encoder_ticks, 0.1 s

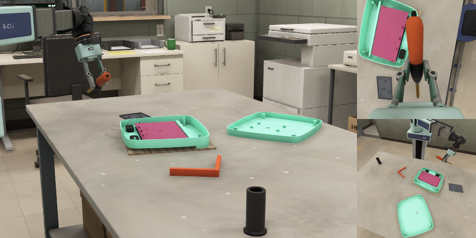R joints -51 90 107 107 -22 -101 -47, 509 433 192, 15 -37 -92, -99 -12 -12, 30. Torso joints 675. Base. Camera 56 -1239 473, 40 89 -23, 91 -41 -1
1469,3068,107,107,1800,904,1517,30,675,0,0,2048

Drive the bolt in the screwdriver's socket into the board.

1466,3035,105,105,1613,865,1424,0,675,0,0,2048
